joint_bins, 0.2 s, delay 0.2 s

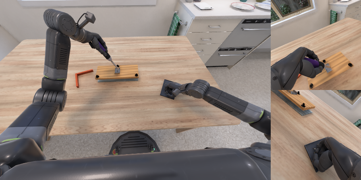R joints 26 67 -43 121 47 -51 40, 407 -250 -2, -8 16 -98, 97 23 -4, 0, tips 18 38 106, 19 55 107, 6 43 74, -10 40 66, -22 39 60. L joints 61 22 -22 93 46 -97 35, 584 146 223, -8 -35 -93, -100 6 6, 21, tips 24 -29 124, 23 -65 125, 5 -64 125, -10 -43 56, -22 -42 51. Torso joints 241. Base. Head -3 53. Camera 109 -5 554, 53 -4 -85, -6 -100 0

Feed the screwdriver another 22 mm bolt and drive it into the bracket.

128 128 128 128 128 128 128 1 128 126 129 128 130 128 128 128 128 128 128 128 128 128 128 128 128 128 128 128 128 128 15 128 128 128 128 128 128 128 128 128 128 128 128 128 128 128 128 128 128 128 128 128
